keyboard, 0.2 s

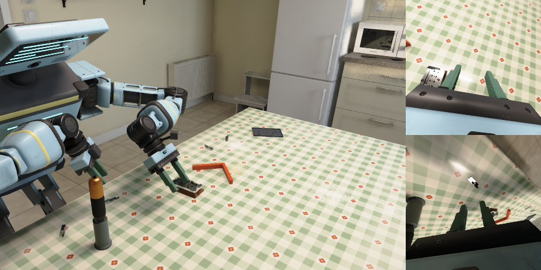R -299 552 878, 40 89 22, -13 -18 97, 30. L -58 567 876, 59 74 -32, -48 0 -88, 56. Base. Camera 1429, 1 41 91, 100 -3 0

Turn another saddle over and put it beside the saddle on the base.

R> a1 f7 w3 k2 q7 l2
